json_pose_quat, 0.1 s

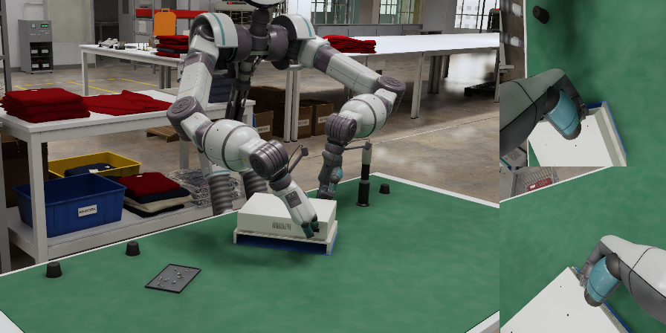R 873 -305 91, -33 62 -71, 84 -14 -52, 0, tips 29 55 100, 26 60 154, 8 55 93. L 721 -128 86, 49 -55 -68, 68 -24 69, 0, tips 29 -55 100, 27 -55 152, 8 -54 93. Base. Camera 2186 -1366 715, -81 52 -26, 53 85 3
{"right": {"position": [0.873, -0.305, 0.091], "rotation": [0.380, -0.754, -0.533, -0.047], "gripper": 0.000, "thumb": [0.029, 0.055, 0.100], "index": [0.026, 0.060, 0.154], "middle": [0.008, 0.055, 0.093]}, "left": {"position": [0.721, -0.128, 0.086], "rotation": [0.395, 0.785, 0.471, 0.077], "gripper": 0.000, "thumb": [0.029, -0.055, 0.100], "index": [0.027, -0.055, 0.152], "middle": [0.008, -0.054, 0.093]}, "base": [0.000, 0.000, 0.000]}

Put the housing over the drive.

{"right": {"position": [0.869, -0.296, 0.086], "rotation": [0.384, -0.750, -0.537, -0.046], "index": [0.029, 0.043, 0.146]}, "left": {"position": [0.726, -0.135, 0.085], "rotation": [0.400, 0.784, 0.468, 0.079], "index": [0.029, -0.044, 0.146]}}
